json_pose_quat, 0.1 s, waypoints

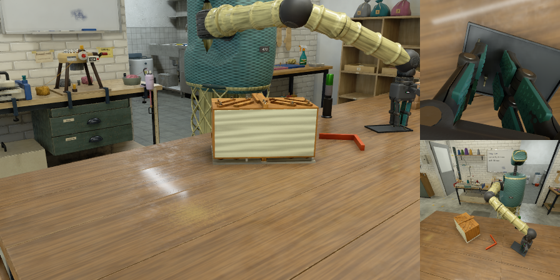R 796 182 36, 1 -1 -100, -43 -90 1, 20. Base. Camera 1552 -1230 387, -79 54 -29, 56 83 -1
{"arm": {"position": [0.796, 0.182, 0.036], "rotation": [0.005, 0.975, -0.222, 0.005], "gripper": 0.020}, "base": [0.000, 0.000, 0.000]}

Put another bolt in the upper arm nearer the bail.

{"arm": {"position": [0.795, 0.181, 0.033], "rotation": [0.003, 0.975, -0.223, 0.007], "gripper": 0.021}, "base": [0.000, 0.000, 0.001]}
